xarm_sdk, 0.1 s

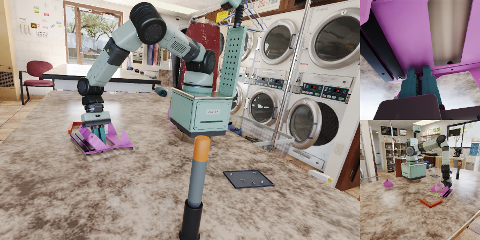R 461 81 36, -12 37 -92, -95 -31 0, 11. Camera 500 835 371, -42 -86 -28, -91 41 10
arm.set_servo_cartesian([461.1, 80.6, 35.8, -180.0, 23.2, -72.1])
arm.set_gripper_position(100)

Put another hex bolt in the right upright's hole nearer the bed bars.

arm.set_servo_cartesian([461.8, 78.2, 44.8, -179.9, 23.2, -72.1])
